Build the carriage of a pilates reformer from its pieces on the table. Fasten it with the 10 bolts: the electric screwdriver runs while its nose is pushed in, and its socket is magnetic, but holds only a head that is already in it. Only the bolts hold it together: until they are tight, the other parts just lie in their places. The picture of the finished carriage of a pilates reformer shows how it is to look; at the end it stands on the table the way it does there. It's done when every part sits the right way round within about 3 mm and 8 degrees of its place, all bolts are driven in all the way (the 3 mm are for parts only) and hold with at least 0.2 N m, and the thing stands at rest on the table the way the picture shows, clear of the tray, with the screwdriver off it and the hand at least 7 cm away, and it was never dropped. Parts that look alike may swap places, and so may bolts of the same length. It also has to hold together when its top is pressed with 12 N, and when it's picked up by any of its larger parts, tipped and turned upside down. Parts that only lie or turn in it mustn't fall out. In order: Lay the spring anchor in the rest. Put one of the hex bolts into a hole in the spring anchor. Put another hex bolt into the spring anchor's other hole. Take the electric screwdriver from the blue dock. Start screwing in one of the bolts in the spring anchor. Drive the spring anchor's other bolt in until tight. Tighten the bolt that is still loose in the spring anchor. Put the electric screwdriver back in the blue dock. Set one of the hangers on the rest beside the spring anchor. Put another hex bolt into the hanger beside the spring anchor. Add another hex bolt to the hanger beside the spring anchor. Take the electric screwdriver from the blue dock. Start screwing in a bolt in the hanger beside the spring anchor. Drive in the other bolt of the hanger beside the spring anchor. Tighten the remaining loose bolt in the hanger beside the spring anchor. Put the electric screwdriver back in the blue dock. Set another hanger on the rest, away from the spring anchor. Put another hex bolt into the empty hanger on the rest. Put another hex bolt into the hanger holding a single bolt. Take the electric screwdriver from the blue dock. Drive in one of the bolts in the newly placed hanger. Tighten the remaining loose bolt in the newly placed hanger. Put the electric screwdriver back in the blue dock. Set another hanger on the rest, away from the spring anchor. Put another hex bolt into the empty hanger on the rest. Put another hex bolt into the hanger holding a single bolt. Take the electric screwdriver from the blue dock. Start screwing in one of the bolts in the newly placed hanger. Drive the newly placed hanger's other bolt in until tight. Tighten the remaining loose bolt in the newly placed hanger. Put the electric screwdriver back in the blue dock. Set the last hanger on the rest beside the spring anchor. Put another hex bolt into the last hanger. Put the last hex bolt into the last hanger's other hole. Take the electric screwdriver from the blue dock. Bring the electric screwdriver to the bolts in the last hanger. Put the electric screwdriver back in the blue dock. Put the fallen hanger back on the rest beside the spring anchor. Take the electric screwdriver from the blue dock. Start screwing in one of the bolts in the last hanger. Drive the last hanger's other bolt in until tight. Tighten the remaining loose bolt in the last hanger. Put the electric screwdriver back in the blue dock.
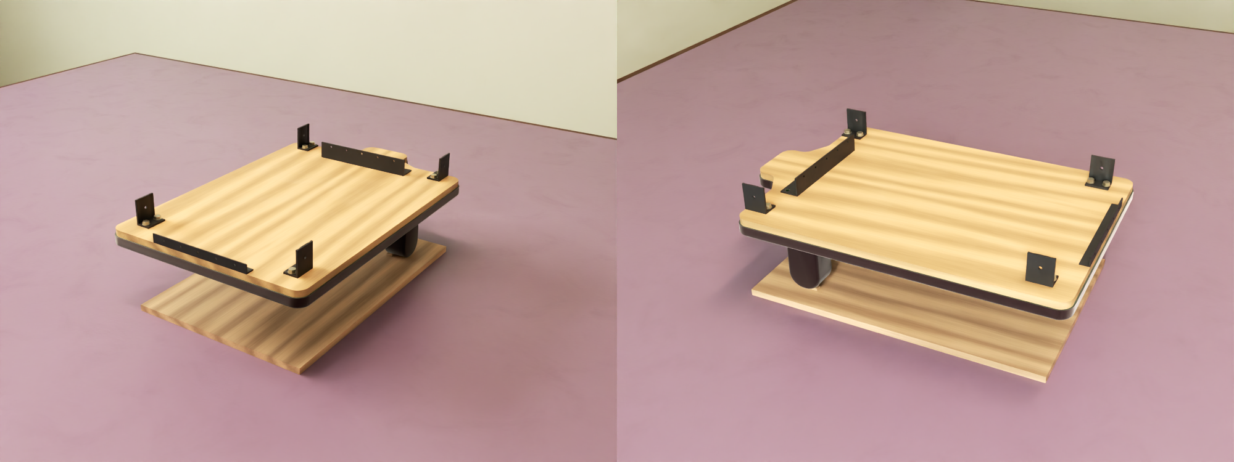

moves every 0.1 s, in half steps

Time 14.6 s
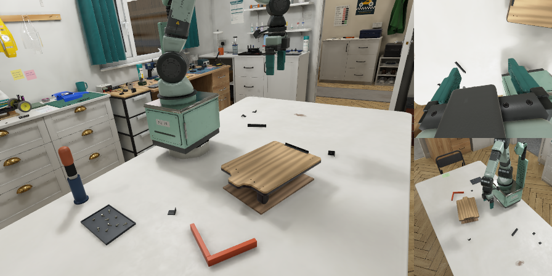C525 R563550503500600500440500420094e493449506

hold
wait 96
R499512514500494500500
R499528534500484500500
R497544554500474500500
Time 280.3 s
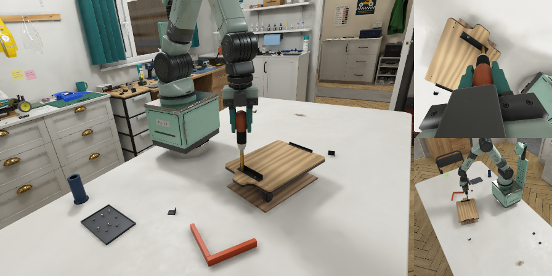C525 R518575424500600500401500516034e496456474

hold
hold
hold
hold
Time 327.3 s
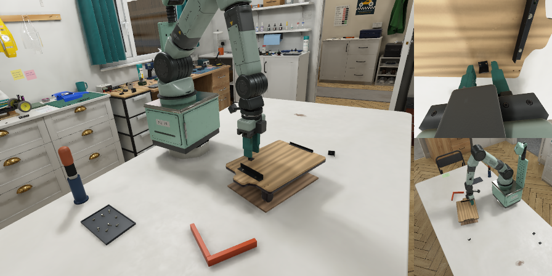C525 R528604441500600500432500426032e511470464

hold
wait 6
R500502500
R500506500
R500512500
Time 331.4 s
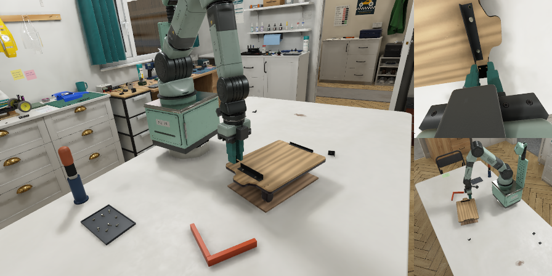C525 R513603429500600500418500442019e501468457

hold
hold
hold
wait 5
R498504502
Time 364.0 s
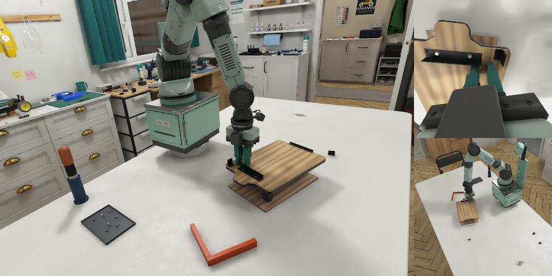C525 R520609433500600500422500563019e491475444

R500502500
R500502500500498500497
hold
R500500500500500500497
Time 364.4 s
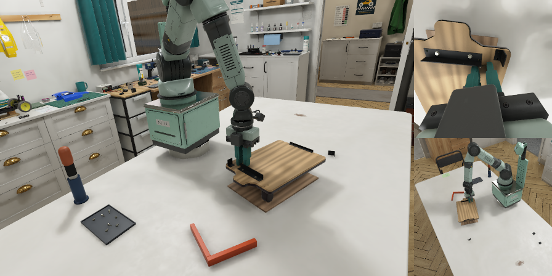C525 R520610433500600500421500562014e491475444

R500500500500502500497
R500500500500500500497
R500500500500500500497
R500500500500500500497
hold
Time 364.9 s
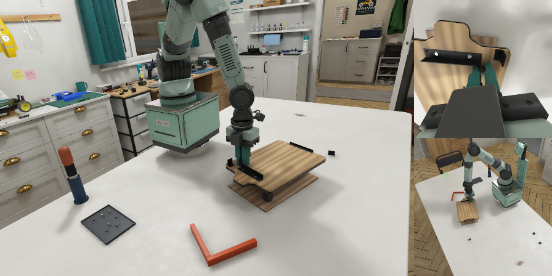C525 R520610433500600500422500562012e491475444

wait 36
R500498500500498500500
R504490504500490500500
R509482511500480500500
R514482517500472500500
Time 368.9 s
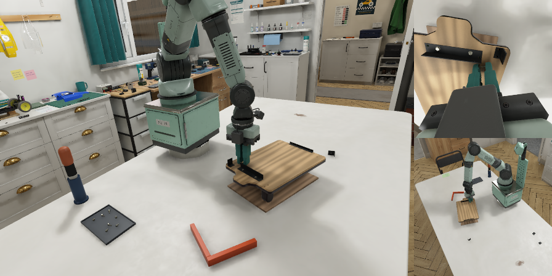C525 R521608434500600500417500556011e490474444

R516488522500466500500
R514492521500464500500
R516494522500462500500
R516494520500462500500
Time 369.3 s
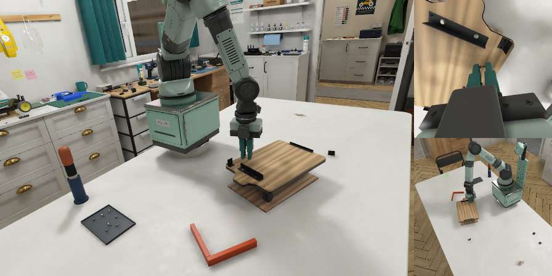C525 R524605438500600499406500533011e490473445

R518496520500462500500
R516496520500466500500
R518498522502464500500
R516498522502464500500
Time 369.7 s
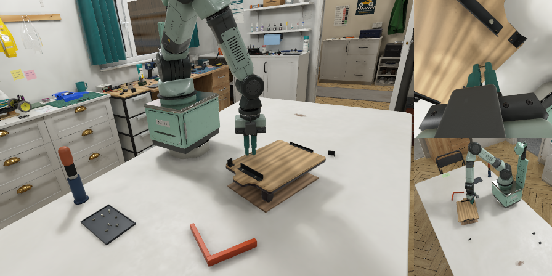C525 R528605443500600500400500507011e491473445

R516500522500464500500e512502505
R516500522500464500500
R516498520500464500500
R516500520500462500500
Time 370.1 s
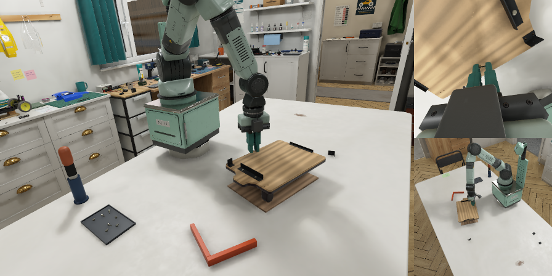C525 R531604447500600500402500480011e492474445

R516500520500464500500
R516500520500464500500
R516500518500464500500
R516502518500462500500
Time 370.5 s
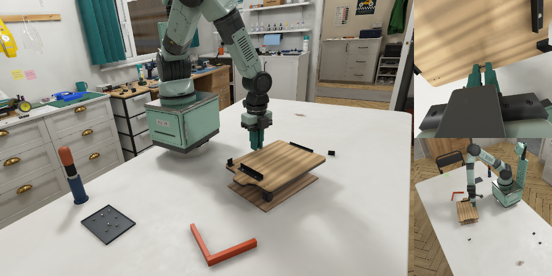C525 R534604451500600500409500458011e494475445

R516502518500462500500
R518502520500464500500
R518502518500464500500
R518502518500464500500
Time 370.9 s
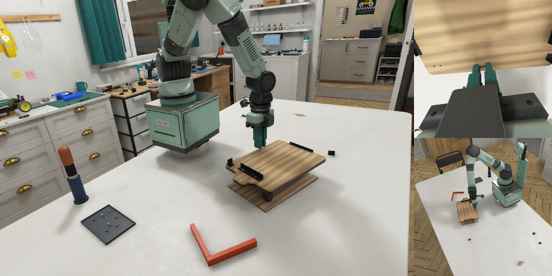C525 R539605455500600500426500432011e496478444

R516504518500464500500
R518504520500464500500
R518504518500464500500
R517506516500466500500
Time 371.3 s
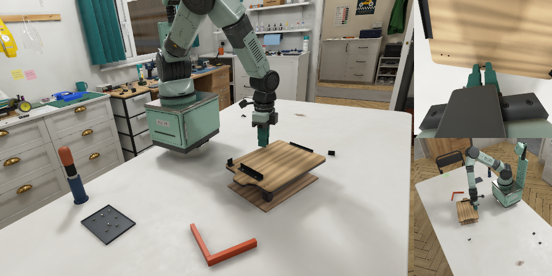C525 R542606459500600499447500415011e499480443

R515506515500470500500
R513506511500478500500
R507506507500486500500
R504506502
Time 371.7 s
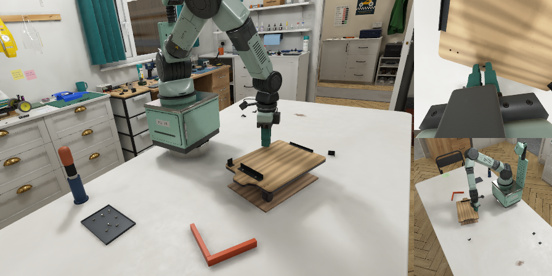C525 R545607461500600500461500408011e501482442

R502502500500498500500
hold
hold
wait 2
R500502500500500500494
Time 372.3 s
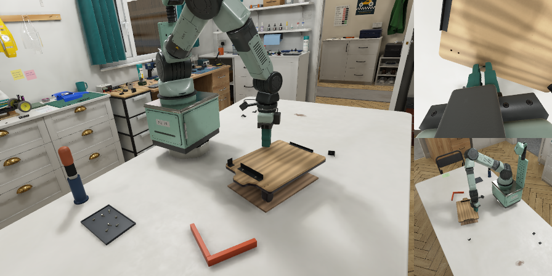C525 R545607461500600500463500407011e501483442

R500508500500500500494
R500512500500500500494
R498510500
R500506500
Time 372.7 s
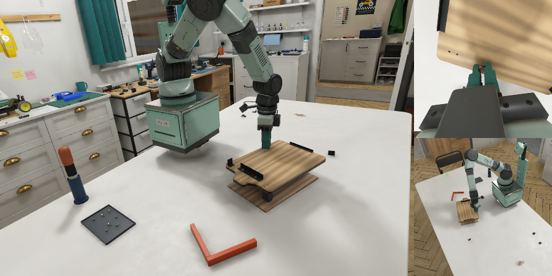C525 R545609461500600499463500407011e502484442

hold
R500502500500500500515
R500500500500500500508
hold
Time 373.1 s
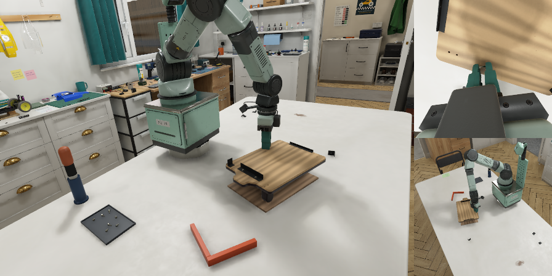C525 R545609461500600500463500407018e502484442

hold
R500498500
R500496500
R500490500
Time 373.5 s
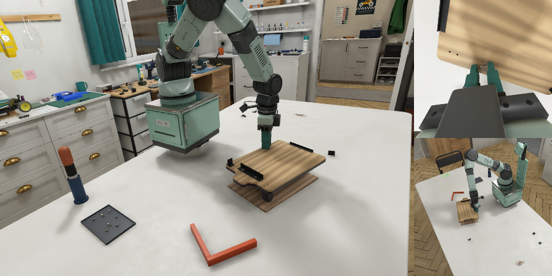C525 R545609461500600500463500407019e502484442

R500484500
R500484500
R498490500
hold
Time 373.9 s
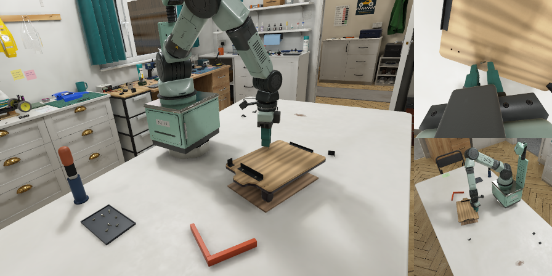C525 R545606461500600499463500407019e501482442

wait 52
R502500498
R507496495500510500500
R513490491500522500500
R519490488500530500500
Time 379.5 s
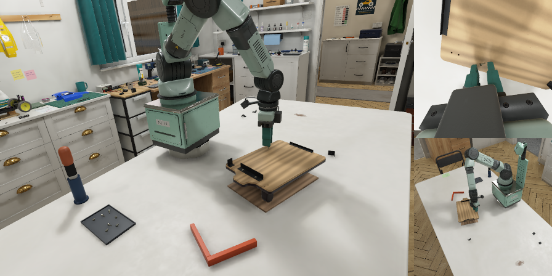C525 R546606460500600499458500409019e500482442

R521494486500536500500
R521498486500540500500
R519498486500540500500
R515498487500538500500
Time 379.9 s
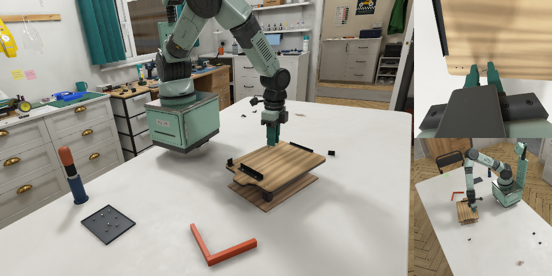C525 R551604457500600500433500426019e502482443

R513498487500538500500
R511498491498538498500
R509498493493536493500
R505498494485530491500
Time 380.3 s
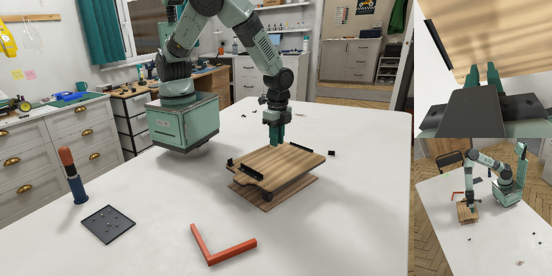C525 R553604455501600498416500447019e504481446

R504498496477526488500
R502498498473524487500
R500496498471522487500
R498496500469524487500
